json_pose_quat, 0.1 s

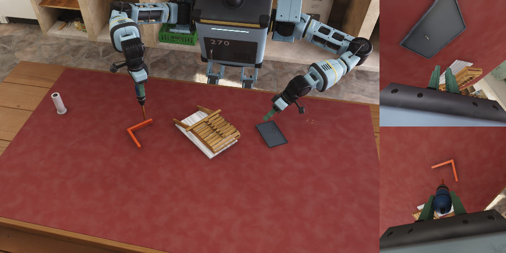R 566 -313 294, 0 0 -100, -77 -64 0, 36. L 422 221 91, 24 -56 -80, 85 -27 45, 14. Base. Camera 1561 153 1241, -65 -17 -74, -22 97 -3
{"right": {"position": [0.566, -0.313, 0.294], "rotation": [0.001, 0.905, -0.426, 0.000], "gripper": 0.036}, "left": {"position": [0.422, 0.221, 0.091], "rotation": [0.316, 0.794, 0.517, -0.054], "gripper": 0.014}, "base": [0.000, 0.000, 0.000]}

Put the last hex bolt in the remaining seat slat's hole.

{"right": {"position": [0.566, -0.313, 0.295], "gripper": 0.026}, "left": {"position": [0.418, 0.241, 0.085], "rotation": [0.307, 0.726, 0.606, -0.112]}}
